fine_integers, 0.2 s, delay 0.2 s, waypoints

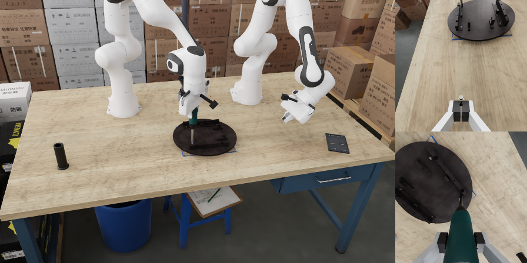R 475 -87 204, -1 0 -100, 74 -67 -1, 36. L 483 363 121, 6 -72 -69, -99 4 -13, 2. Camera 1710 -426 961, -80 23 -56, 26 97 4
47549,-8710,20440,-28656,-12730,126,3647,48347,36346,12098,16952,-18602,8571,171

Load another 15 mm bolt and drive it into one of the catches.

47539,-8707,20238,-28757,-12665,33,2663,46335,26462,13173,15290,-14681,11062,42
